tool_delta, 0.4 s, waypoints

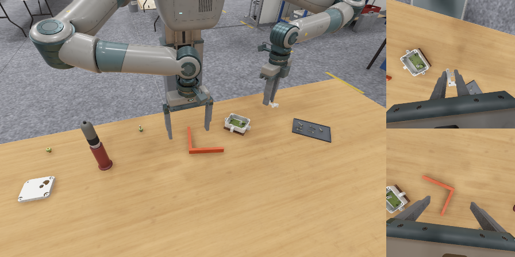R -14 502 519, 0 100 0, -95 0 -32, 128. L 317 487 688, 5 100 -2, 77 -3 64, 24. Base. Camera 589, 0 69 73, 100 0 0

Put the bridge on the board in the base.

R500501500500500500500 L535378503502506462476 B500500500
